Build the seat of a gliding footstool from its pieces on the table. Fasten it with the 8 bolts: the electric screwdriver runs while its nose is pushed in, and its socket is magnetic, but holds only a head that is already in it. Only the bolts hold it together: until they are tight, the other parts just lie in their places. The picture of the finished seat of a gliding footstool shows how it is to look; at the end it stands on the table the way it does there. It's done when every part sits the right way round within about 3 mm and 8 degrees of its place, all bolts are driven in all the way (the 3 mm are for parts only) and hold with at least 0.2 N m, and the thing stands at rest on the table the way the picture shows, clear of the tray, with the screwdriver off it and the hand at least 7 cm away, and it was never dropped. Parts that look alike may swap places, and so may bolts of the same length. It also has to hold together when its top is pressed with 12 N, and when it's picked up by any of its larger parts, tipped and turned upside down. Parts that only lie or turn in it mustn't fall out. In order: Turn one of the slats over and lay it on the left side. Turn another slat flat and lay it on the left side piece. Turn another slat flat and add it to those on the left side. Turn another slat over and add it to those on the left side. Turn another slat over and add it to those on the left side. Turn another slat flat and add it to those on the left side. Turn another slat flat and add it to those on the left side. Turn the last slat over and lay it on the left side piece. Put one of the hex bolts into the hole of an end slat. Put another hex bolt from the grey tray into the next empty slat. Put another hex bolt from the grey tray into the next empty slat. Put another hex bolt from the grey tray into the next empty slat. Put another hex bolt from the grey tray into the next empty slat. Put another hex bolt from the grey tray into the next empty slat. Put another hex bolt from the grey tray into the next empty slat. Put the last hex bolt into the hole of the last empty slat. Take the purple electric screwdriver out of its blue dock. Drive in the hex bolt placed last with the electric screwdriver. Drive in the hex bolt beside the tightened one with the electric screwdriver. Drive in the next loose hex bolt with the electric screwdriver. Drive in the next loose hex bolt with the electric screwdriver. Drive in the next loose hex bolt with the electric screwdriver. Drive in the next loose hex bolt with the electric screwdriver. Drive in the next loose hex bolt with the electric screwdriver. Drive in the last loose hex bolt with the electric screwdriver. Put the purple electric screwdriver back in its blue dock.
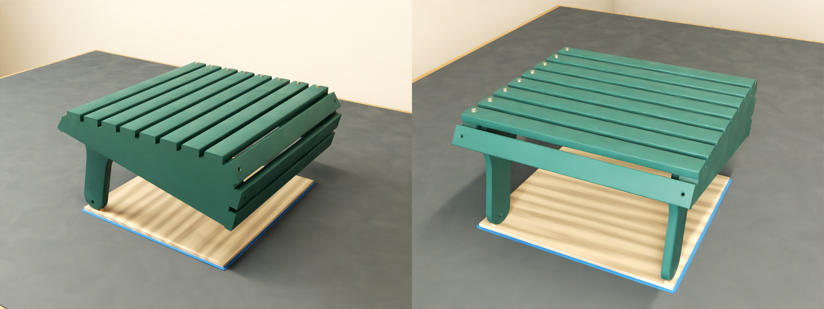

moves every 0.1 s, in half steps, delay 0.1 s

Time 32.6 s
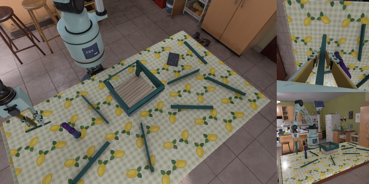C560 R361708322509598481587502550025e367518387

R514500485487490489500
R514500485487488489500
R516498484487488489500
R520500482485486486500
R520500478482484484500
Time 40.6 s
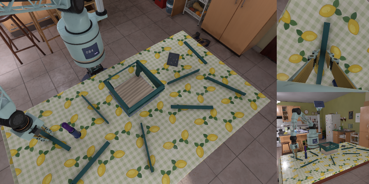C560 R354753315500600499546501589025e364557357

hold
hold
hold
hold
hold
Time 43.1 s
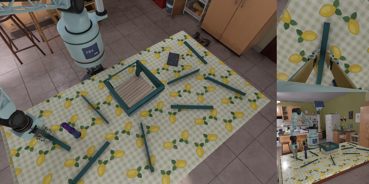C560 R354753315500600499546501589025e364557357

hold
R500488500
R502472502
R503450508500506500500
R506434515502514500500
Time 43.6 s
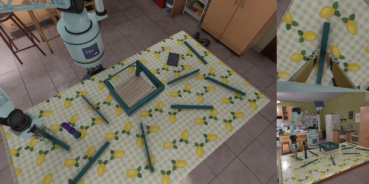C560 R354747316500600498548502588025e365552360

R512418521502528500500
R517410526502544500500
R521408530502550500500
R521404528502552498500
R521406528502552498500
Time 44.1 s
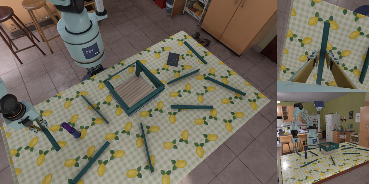C560 R358723323498600497578503563025e370531374

R521410530502552498500
R521412532504552500500
R521412532504552500500
R519420528504544500500
R516430524502534500500
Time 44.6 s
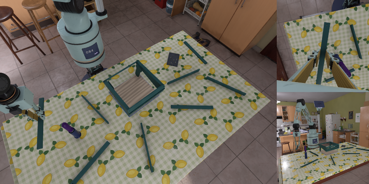C560 R363699332496600498598504520025e377512392

R512448517502522498500
R507466511502510498500
R504484504
R502494502
hold
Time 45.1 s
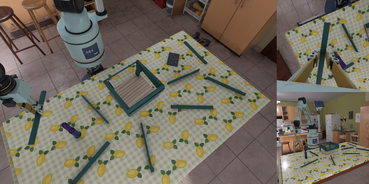C560 R365690334497600499599503510025e379506399

hold
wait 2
B500504500
B500512500
B500520500
B500527500
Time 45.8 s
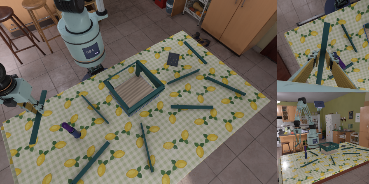C560 R368690336497600500599503510025e383506401

B500534500
B500541500
B500547500
B500551500
B500556499
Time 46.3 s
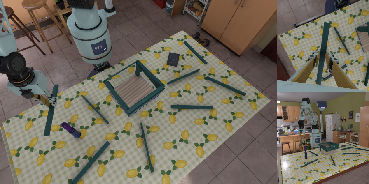C560 R386690348497600499599503510025e402506414

B500560499
B500563500
B500565500
B500567500
B500568500
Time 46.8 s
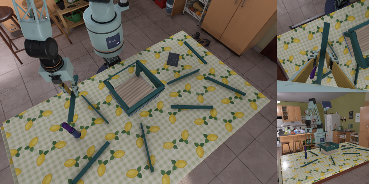C560 R413690368497600499599503510025e430506434

B500567500
B500565500
B500563499
B500559499
B499555500
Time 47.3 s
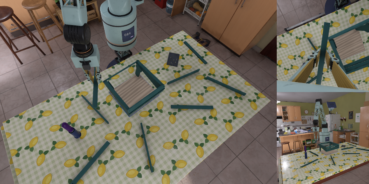C560 R443690388497600499599504510025e459506454

B499551500
B500546500
B500539500
B500532500
B500526500
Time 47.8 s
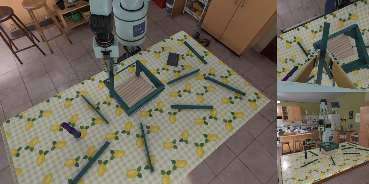C560 R463690402496600499599504510025e479506467

B500519500
B500511500
hold
hold
hold
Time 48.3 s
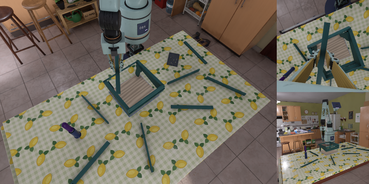C560 R469690406497600499599504510025e483506470

hold
hold
hold
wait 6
R504502504500504500500
R509508513500510500500
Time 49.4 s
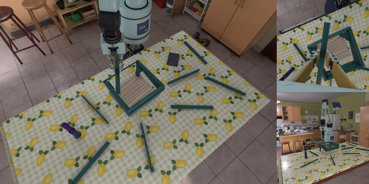C560 R469690406497600499600503509025e483506470

R514514520500518500500
R516514524500532502500
R517516528500544502500
R521518528500552500500
R523522531502558500500
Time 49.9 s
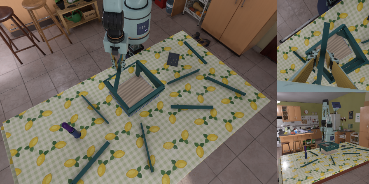C560 R473694413495600499598504480025e486506470

R525522531502558500500
R523522531502558500500
R521524530502556500500
R518528524502550500500
R514534518502538500500
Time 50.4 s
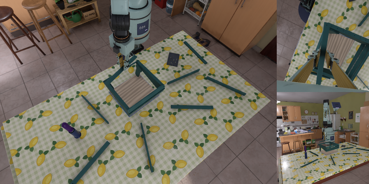C560 R478700421495600503576505435025e489508467

R509536511500522500500
R504532502500508498500
R500520500500502498500
R500510500
hold
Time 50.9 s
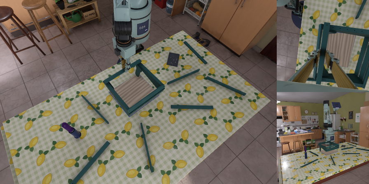C560 R481709423496600505562506422025e489514460

R500498500
hold
hold
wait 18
R500504500
R500512502
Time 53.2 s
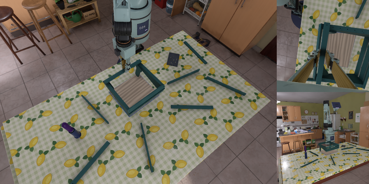C560 R481709423496600504562506422025e489514460

R500514502
R500510502
R500506502
R498504502
R498504504
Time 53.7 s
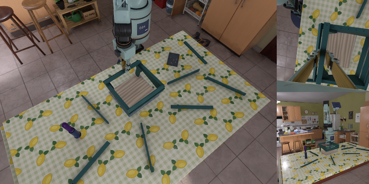C560 R481711424496600504562505422025e488515459

R497504506
R497504506
R498502504
hold
hold
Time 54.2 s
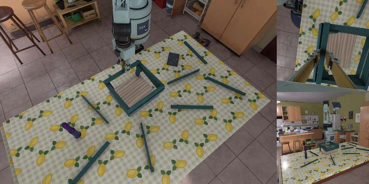C560 R480712424496600504562505422025e488515459

hold
hold
hold
R498500504
hold
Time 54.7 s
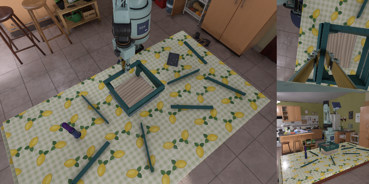C560 R480712424496600504562505422025e488515459

hold
hold
hold
hold
hold
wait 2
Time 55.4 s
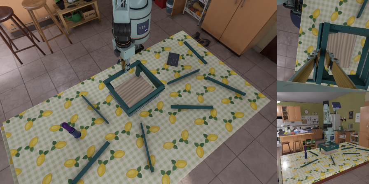C560 R480712424496600503562505422025e488515459

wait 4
R500500504502500502515
R500500504502500502513
hold
hold
R500498500
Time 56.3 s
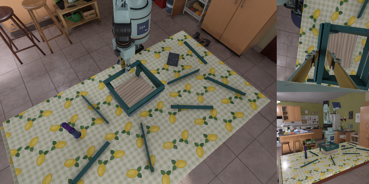C560 R480712425496600504562506422039e488515459

R498490500
R498484500
R500488500
hold
hold
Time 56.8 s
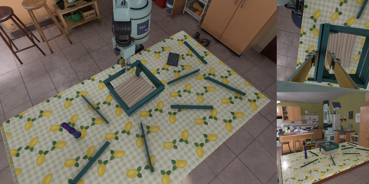C560 R480709425496600504562506422039e488514461

hold
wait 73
R502492500
R504476498
R520466498
R549468495498498498500
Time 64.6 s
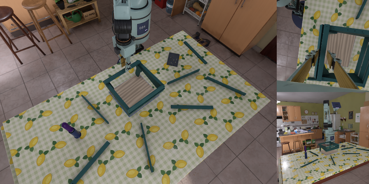C560 R482705425496600504562506422039e490510464

R577478494498492498500
R595486494498488498500
R607496493495482493505
R609500493493474489500
R605502493491470487500
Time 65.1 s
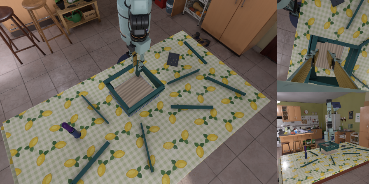C560 R507702423498600500573501431039e507507467

R606500489492468485500
R606500489492466485497
R604500491494466483500
R604502491494466483500
R606500491494466481500
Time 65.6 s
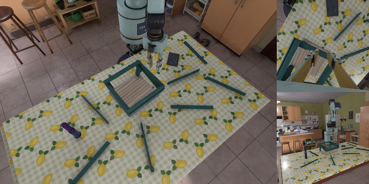C560 R535702421509599494590490457040e520508468

R609496491496466481500
R608496487496466481500
R608496487496464479500
R608496485498464480500
R608496483498466480500
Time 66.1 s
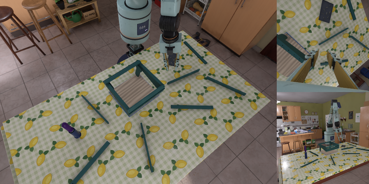C560 R565702418523597497597477489040e532512467

R608498483500466480500
R608498483500466480500
R608500485502466480500
R608504487502466480500
R606506485502466478500
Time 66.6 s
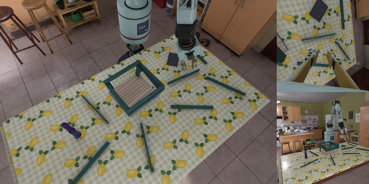C560 R595703415535593508592464519040e544520462

R604508487504466478500
R604510485506466481500
R608512485506468481500
R606516487506468483500
R604522487506468483500
